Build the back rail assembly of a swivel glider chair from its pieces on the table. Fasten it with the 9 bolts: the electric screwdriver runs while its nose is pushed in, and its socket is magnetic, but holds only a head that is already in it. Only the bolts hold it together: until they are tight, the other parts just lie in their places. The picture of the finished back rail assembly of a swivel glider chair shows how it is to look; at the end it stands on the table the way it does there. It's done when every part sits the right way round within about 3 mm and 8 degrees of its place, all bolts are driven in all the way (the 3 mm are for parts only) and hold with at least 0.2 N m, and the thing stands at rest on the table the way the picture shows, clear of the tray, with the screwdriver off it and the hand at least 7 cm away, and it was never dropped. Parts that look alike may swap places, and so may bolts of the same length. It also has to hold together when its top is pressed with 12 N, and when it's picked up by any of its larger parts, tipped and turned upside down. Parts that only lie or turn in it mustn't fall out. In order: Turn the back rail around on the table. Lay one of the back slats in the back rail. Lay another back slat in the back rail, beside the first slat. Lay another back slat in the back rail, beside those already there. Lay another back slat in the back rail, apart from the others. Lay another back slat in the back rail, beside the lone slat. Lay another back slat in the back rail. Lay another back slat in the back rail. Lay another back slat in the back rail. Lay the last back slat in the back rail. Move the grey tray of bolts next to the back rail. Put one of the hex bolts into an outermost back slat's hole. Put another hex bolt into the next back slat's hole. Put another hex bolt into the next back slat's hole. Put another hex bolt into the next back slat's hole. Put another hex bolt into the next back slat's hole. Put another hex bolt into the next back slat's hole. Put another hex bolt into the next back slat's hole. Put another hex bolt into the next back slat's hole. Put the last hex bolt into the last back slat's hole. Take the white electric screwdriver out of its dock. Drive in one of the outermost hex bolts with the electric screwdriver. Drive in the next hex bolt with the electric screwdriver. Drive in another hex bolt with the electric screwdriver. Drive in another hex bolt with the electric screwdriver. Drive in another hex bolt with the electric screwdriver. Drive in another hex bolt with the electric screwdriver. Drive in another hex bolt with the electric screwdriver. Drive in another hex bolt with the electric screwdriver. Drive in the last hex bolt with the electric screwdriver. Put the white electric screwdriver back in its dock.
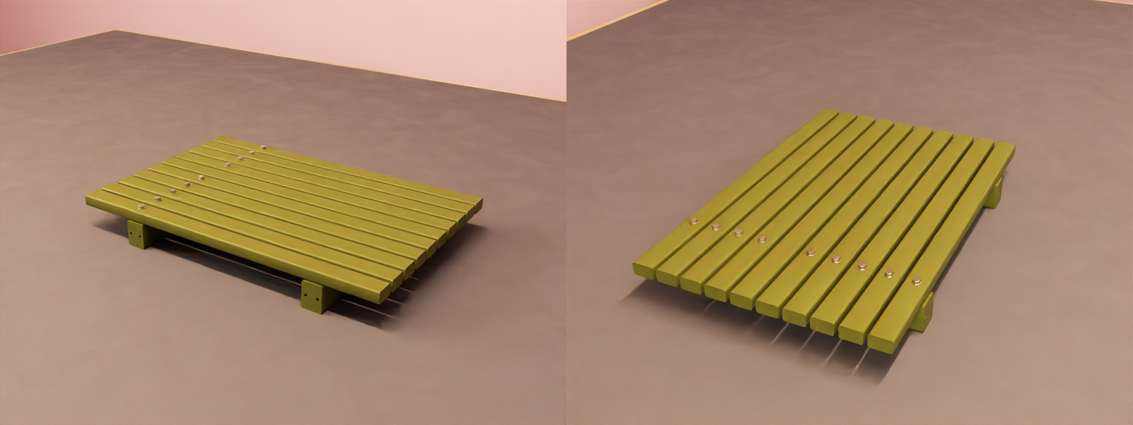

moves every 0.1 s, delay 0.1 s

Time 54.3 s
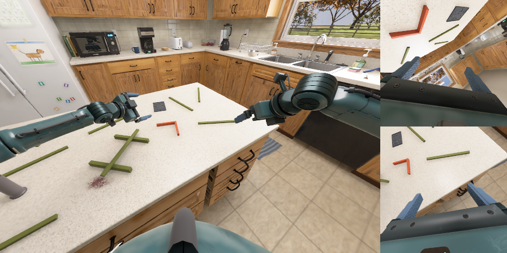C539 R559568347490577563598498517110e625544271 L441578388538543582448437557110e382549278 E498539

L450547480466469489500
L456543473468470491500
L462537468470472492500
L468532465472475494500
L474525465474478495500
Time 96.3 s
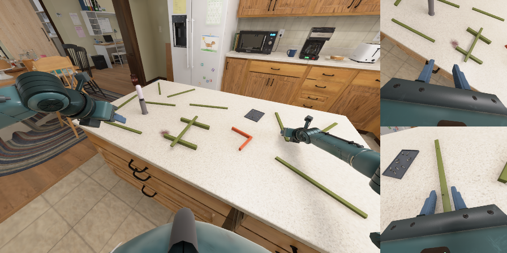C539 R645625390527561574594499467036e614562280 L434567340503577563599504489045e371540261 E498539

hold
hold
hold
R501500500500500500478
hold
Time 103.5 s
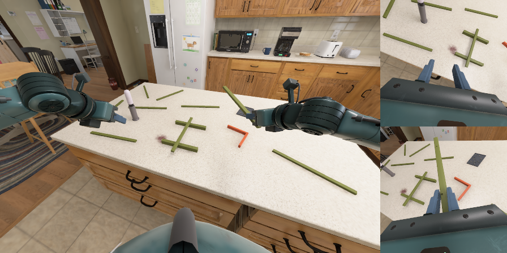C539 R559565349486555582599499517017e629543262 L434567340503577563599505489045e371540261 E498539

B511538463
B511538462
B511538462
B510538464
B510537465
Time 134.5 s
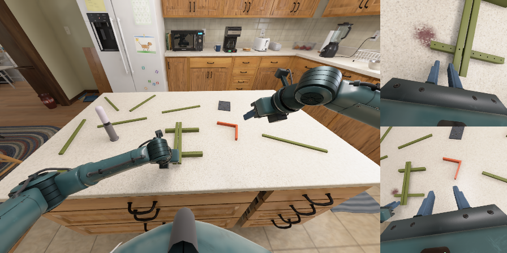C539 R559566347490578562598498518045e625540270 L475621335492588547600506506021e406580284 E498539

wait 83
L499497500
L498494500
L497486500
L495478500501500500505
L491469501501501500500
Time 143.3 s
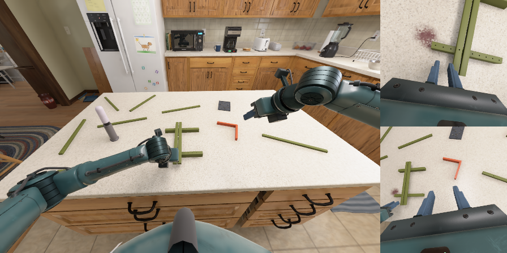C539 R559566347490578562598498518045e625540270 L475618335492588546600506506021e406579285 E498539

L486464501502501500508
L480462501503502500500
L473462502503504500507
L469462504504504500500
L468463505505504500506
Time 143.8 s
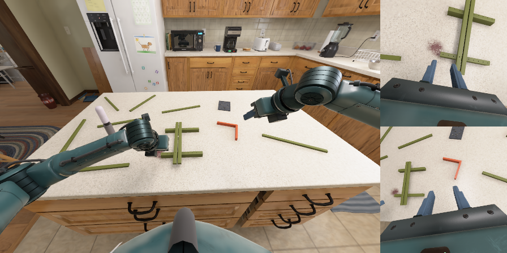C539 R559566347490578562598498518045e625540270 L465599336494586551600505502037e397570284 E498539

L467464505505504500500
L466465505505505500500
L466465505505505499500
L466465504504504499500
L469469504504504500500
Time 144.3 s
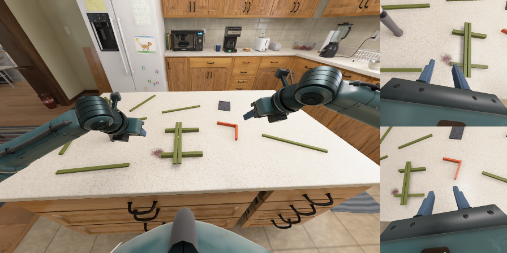C539 R559566347490578562598498518045e625540270 L447580338499581559600505494043e382559274 E498539

L473474504504503500505
L480481502503502500500
L487487501502502500500
L494493501501501500497
hold
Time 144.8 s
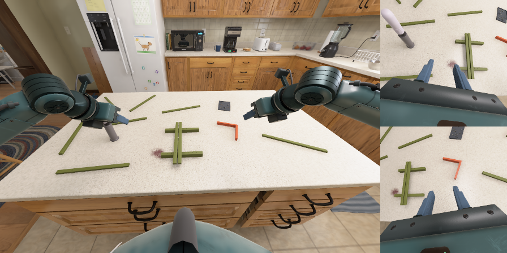C539 R559566347490578562598498518045e625540270 L435567340503577563599505489048e375552265 E498539

L500500500
hold
hold
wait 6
B500504500
B500511500
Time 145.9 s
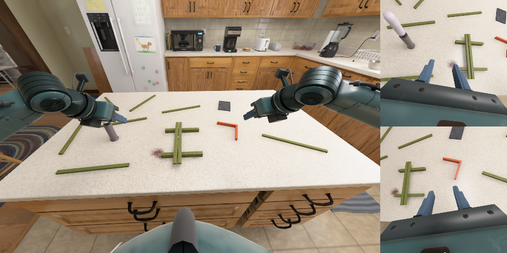C539 R559566347490578562598498518045e625540270 L434567340503577564599505489045e374552264 E498539

B501519500
B501525501
B501529501
B501532501
B502534500
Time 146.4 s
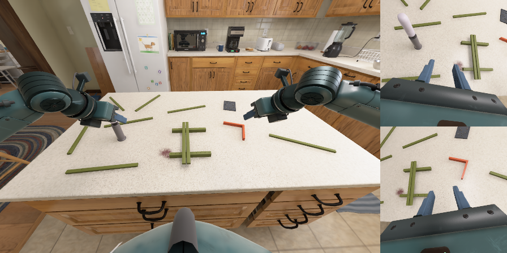C539 R559566347490578562598498518045e627540270 L434566340503577564599505489045e376552265 E498539

B502534500
B501531501
B501527501
B501521500
B501515500
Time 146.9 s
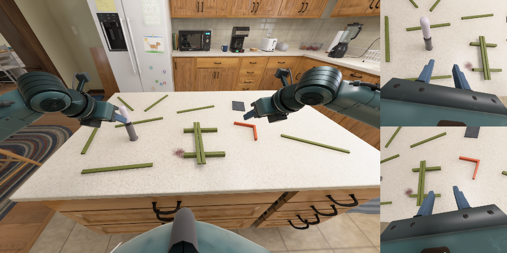C539 R559566347490578562598498518045e626540270 L434566340503577564599505489045e376552265 E498539

B500507500
hold
hold
hold
hold
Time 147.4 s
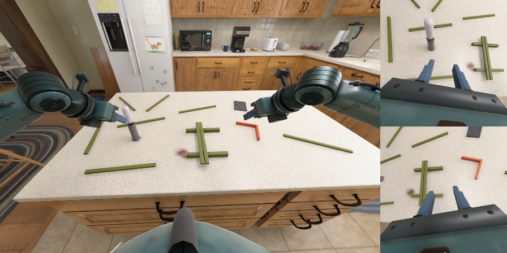C539 R559566347490578562598498518045e625540270 L434566340503577564599505489045e374552264 E498539

hold
hold
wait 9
L500500500500499499500
L499501499499497498500
L497503498498494496500
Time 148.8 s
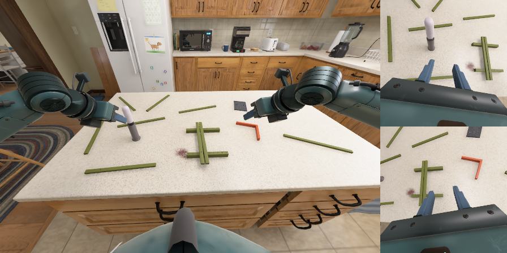C539 R559566347490578562598498518045e625540270 L434567340503577563599504490045e374552264 E498539

L494505498496489493500
L491507498494484489500
L490508497493480487500
L489510496493478485500
L488510497493478485500
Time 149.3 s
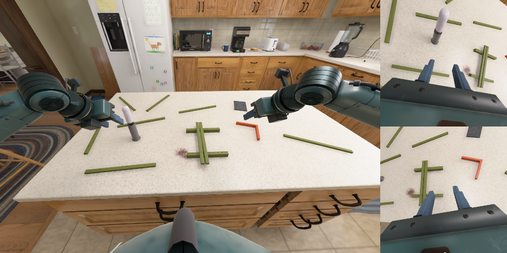C539 R559566347490578562598498518045e625540270 L431570338501582556598486517045e374553264 E498539

L488510497492477485500
L489510497492477484500
L489509497492477485500
L489509497492477485500
L489510497492477486500
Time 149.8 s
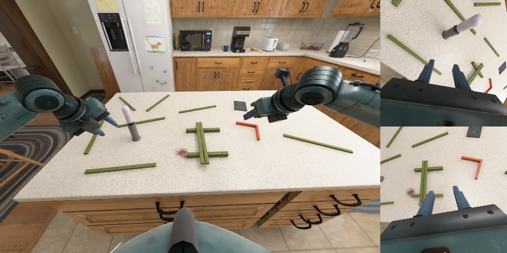C539 R559566347490578562598498518045e625540270 L426574337504589545574467558045e373554261 E498539

L489510496492476487500
L489509496492476487500
L489509497492476487500
L489510497492476488500
L489510497492475488500
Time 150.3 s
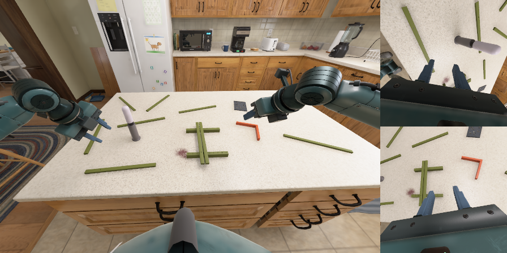C539 R559566347490578562598498518045e625540270 L420579336510593535531464588045e372555258 E498539

L489510497492475488500
L489509497492476488500
L490508497492476488500
L490508497492475489500
L490509496491475490500
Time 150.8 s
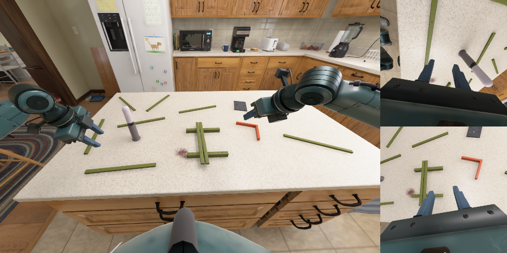C539 R559566347490578562598498518045e625540270 L414583336517595527481476595045e371556255 E498539

L489509496491475490500
L489509497491475490500
L489509497491475491500
L489509498490475491500
L490509498490475491500
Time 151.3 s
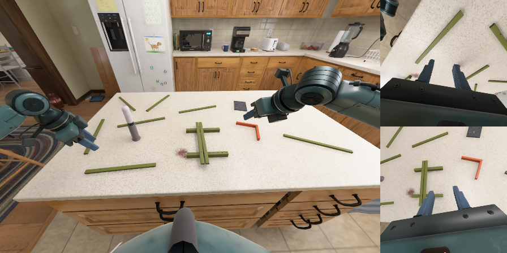C539 R559566347490578562598498518045e625540270 L408588335523595520437499578045e371556253 E498539

L490509497490475491500
L489509497491475491500
L489508498491475491500
L490508497490475491500
L490509496489475492500e498497497
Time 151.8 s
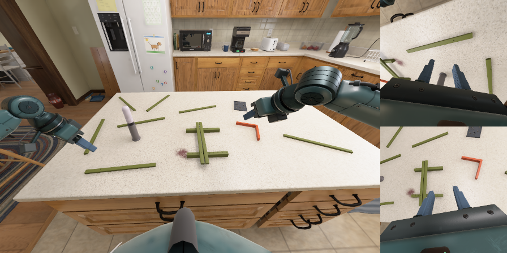C539 R559566347490578562598498518045e625540270 L401593334531594516411523539045e370557252 E498539

L489509496489475493500
L489508497489475493500
L489509497489475493500
L490509497488475493500
L489509497488475493500
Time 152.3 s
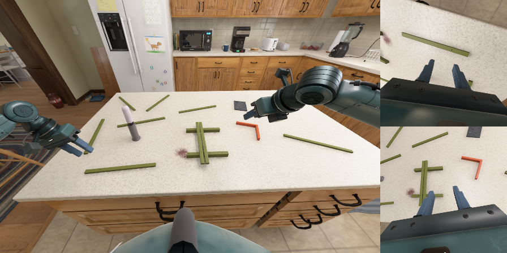C539 R559565347490578562598498518045e625540270 L394598332538592513409539489045e370557250 E498539

L490509497488475493500
L489508497488475493500
L489508498488475493500
L490508498488475494500
L490509498487475494500
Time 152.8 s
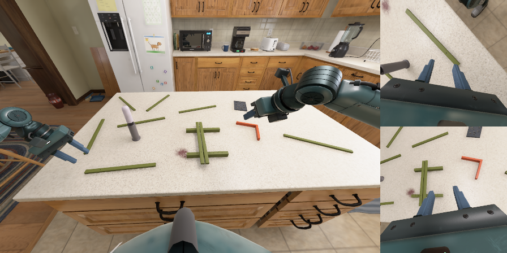C539 R559565347490578562598498518045e625540270 L388603330544589511432542440045e370558250 E498539

L490508498487476494500
L490508498486476494500
L490508498486476494500
L490508498486476494500
L490509498486476494500
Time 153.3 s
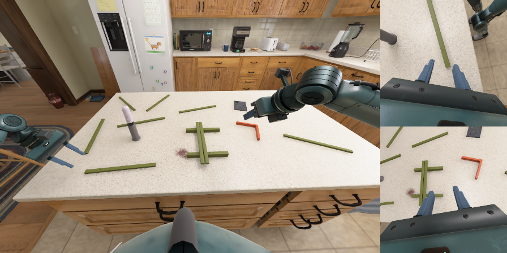C539 R559565347490578562598498518045e625540270 L382608328550586510471528408045e371559251 E498539

L490509498487477495500
L490507498489480495500
L492506499491483496500
L495504500493488497500
L497502500495492498500
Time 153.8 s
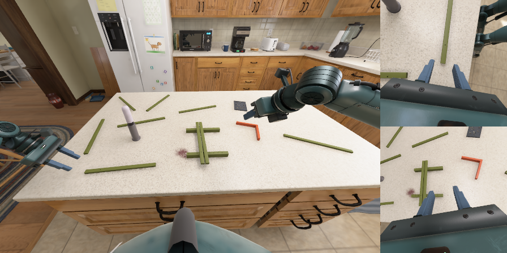C539 R559565347490578562598498518045e625540270 L377612326553584512509508401045e371561252 E498539

hold
hold
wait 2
L500501500
hold
hold
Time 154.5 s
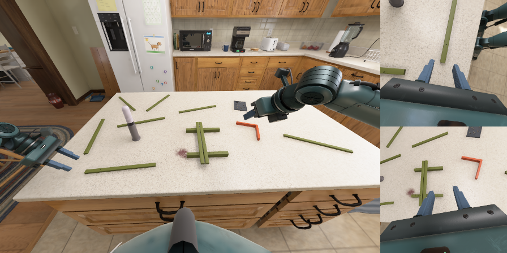C539 R559565347490578562598498518045e625540270 L377612326554584512514505401045e372561252 E498539

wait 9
L500500500500500500497
L502503500
L506507500500500500491
L511514501
L514520502
L514522502
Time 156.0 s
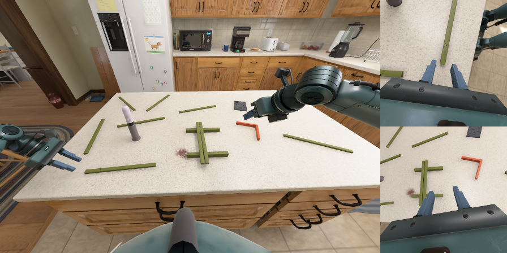C539 R559565347490578562598498518045e625540270 L379615326554584512514505401036e372562252 E498539

L511519501
L508515500
L504513499
L502510500
L501507500
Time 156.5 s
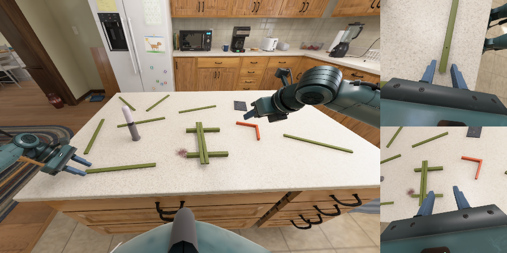C539 R559565347490578562598498518045e625540270 L385625327554584511514505401036e373566252 E498539

L501504500
hold
hold
L500500500500500500476
hold
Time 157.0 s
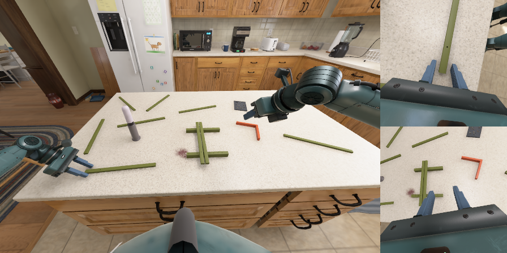C539 R559565347490578562598498518045e625540270 L385627327554584512514505401036e374567252 E498539

L500501500
hold
hold
hold
L500501500500500500492
L500501500500500500492
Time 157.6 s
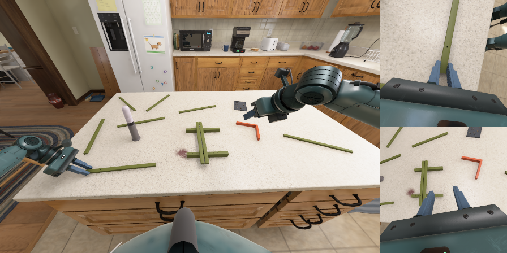C539 R559565347490578562598498518045e625540270 L385627327554583512514505401017e374567252 E498539

L500501500500500500492
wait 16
L500500500e499496500
L500497500
L500493500
L501485500
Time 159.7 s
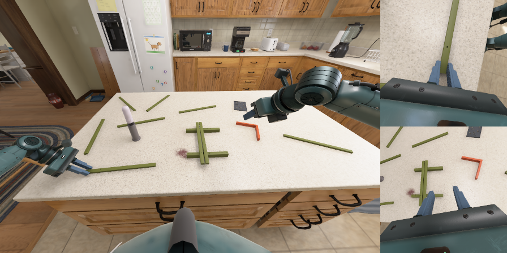C539 R559566347490578562598498518045e625540270 L385627327554584511514505401017e373566252 E498539

L500476499
L500466500
L501459500
L502454500
L501450499
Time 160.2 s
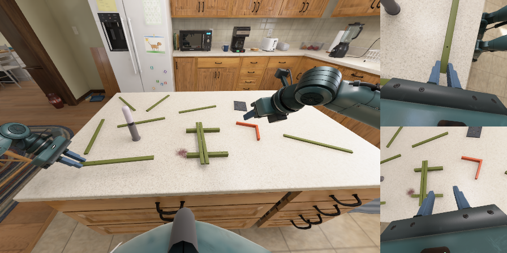C539 R559566347490578562598498518045e625540270 L385610327553584512514505401017e371561250 E498539

L500448499
L499448499
L500449500
L500450500500501500500
L500454500501502500500
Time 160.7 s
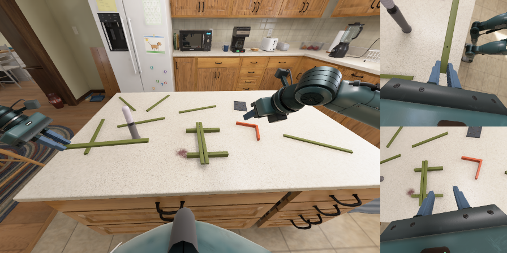C539 R559566347490578562598498518045e625540270 L385580326553584511513505401017e369553252 E498539

L502460500503505501500
L504469501506509502500
L506479502508514504500e501489507
L507490503511519506500
L508497503513522507500
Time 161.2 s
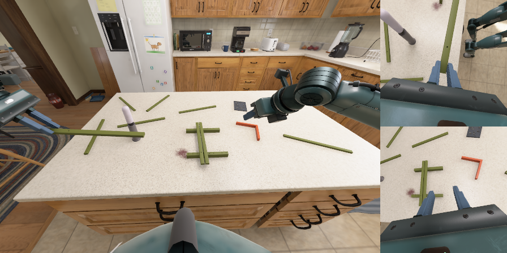C539 R559566347490578562598498518045e625540270 L387566327551586511496515401017e370550256 E498539

L509501503514523507500
L509501503514523507500
L510500503514524507500
L509500503514524507500
L509501503514524507500
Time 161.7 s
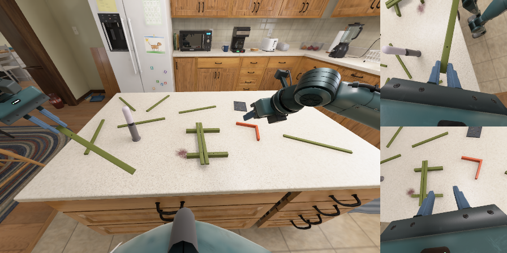C539 R559566347490578562598498518045e625540270 L392566330543589513452535420017e371549257 E498539

L509501502513524507500
L509500502512525507500
L509500503511525508500e500498501
L509500503511525508500
L509500502511525508500
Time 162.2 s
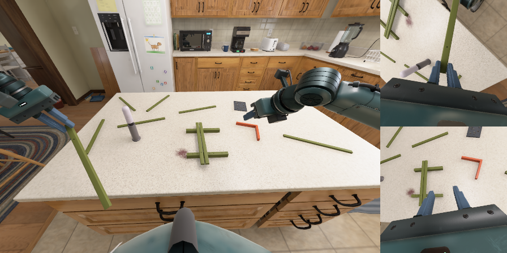C539 R559566347490578562598498518045e625540270 L397565332537592515417540460017e371549258 E498539

L509500502511525508500
L509501503511525508500
L509501503510525508500
L509501502510525508500
L509500503510525509500
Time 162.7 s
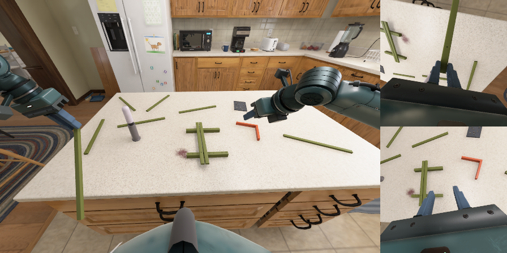C539 R559566347490578562598498518045e625540270 L403565334530594519405529510017e371549258 E498539

L509500503509525509500
L509500503508525509500
L509500502508526510500
L509500502509526510500
L509500503509526510500
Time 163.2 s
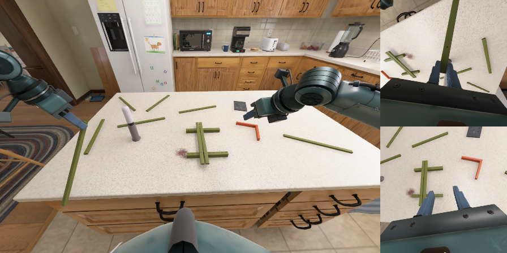C539 R559566347490578562598498518045e625540270 L409565335523595522418506557017e372550260 E498539

L508500503508525510500
L509500502508525510500
L510500503508525511500
L509500503508525511500
L509500503507526511500
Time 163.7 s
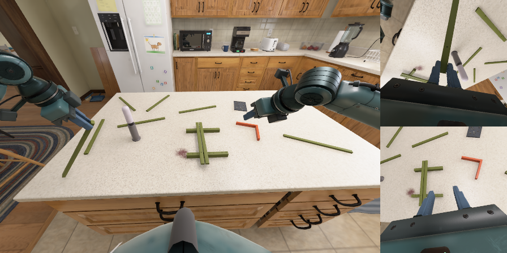C539 R559566347490578562598498518045e625540270 L415565336516595528454482587017e372551261 E498539

L508500503507525512500
L509500503507525512500
L509499503507525513500
L509499503507525513500
L509499504507525513500
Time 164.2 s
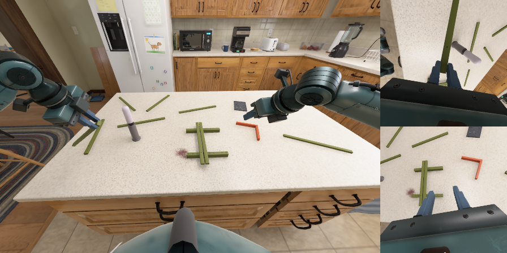C539 R559566347490578562598498518045e625540270 L420565337509593535504465594017e373551262 E498539

L510500503506525513500
L510500503506524513500
L510499503507524513500
L509499503507525513500
L509499502507525514500
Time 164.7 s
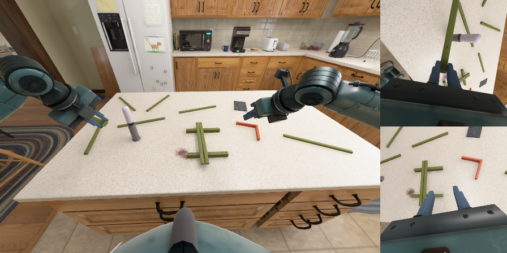C539 R559566347490578562598498518045e625540270 L425566337505590543554462575017e374551263 E498539

L509500503507524515500
L509500503507523515500
L510499503507523515500
L510499503507523516500
L510499503507523516500
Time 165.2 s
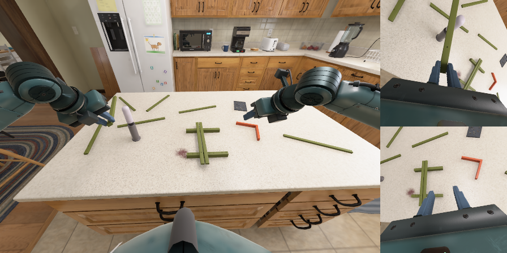C539 R559566347490578562598498518045e625540270 L429566338502585553589475538017e374551264 E498539

L510499503507523515500
L509500503506522514500
L508500502506520513500
L507499502505517511500
L504499501504512508500
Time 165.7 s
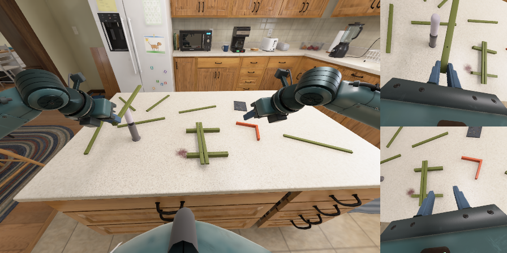C539 R559566347490578562598498518045e625540270 L433567339503579561600498498017e374551264 E498539

L503499501503507505500
hold
L501500500
hold
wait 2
B500498500
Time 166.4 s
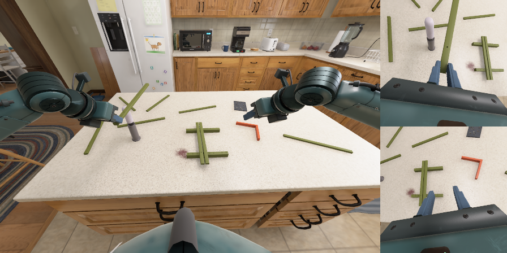C539 R559566347490578562598498518045e625540270 L434567340503577563599505489017e374551264 E498539

B500493500
B500485500
B500478500
B499472500
B499468500
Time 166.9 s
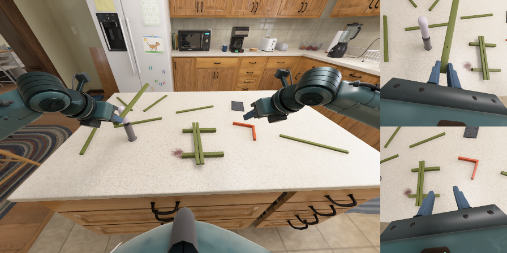C539 R559566347490578562598498518045e624540270 L434567340504577563599505489017e372551264 E498539

B499467500
L500499500500501500500 B500469500
L500500500 B500472501
B500477501
B500484500
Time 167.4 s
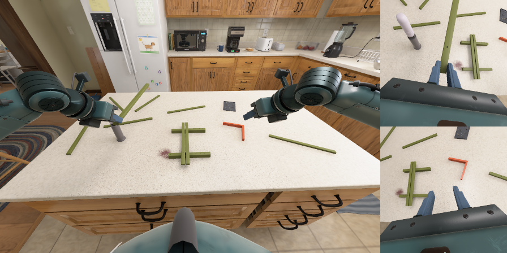C539 R559566347490578562598498518045e624540270 L434567340504578563599505488017e372551264 E498539

B500492500
hold
hold
hold
hold
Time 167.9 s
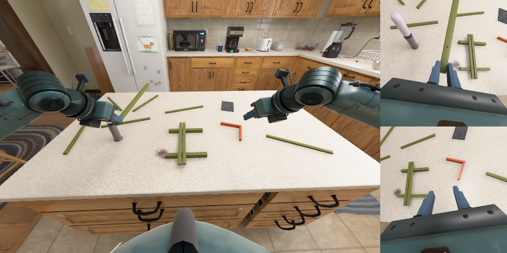C539 R559566347490578562598498518045e625540270 L434567340504578563599505488017e374551264 E498539

hold
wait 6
L503502500
L507505500499499500500
L514511499498498499500
L521517498497498499500
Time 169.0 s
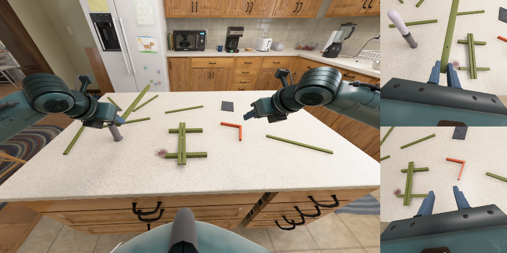C539 R559566347490578562598498518045e625540270 L436568340503578562599504489017e375552265 E498539

L529523497496498499500
L535527496496497499500
L538529495496496499500
L539529495496497499500
L538529496497497500500
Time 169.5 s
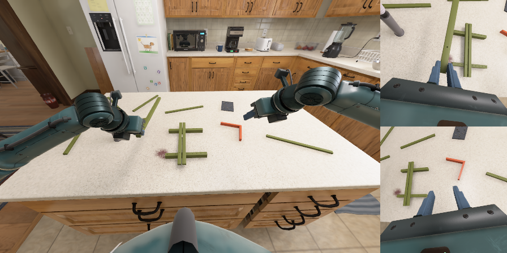C539 R559566347490578562598498518045e625540270 L454582338501583556600502495017e384559276 E498539

L538529497499497501500
L538529497500498501500
L537529497500498501500
L532530497500498502500
L525529498
